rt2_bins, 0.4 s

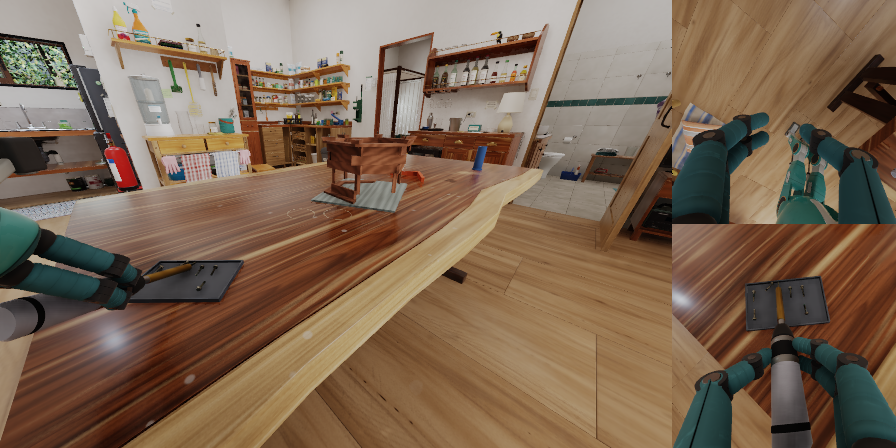R 472 -13 73, 38 -40 -83, -72 -69 0, 20, tips 0 -20 145, 12 17 146, -12 18 146. L 419 524 291, 0 0 -100, 55 -83 0, 33, tips 0 26 146, 12 -24 147, -12 -24 146. Base. Head -44 25. Camera 168 -64 233, 65 -63 -42, -70 -72 0

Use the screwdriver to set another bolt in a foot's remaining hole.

0 127 130 124 99 140 139 244 128 128 128 128 128 128 128 128 128 128 128 128 128 128 128 188 128 128 128 128 128 128 128 128 128 128 128 128 128 128
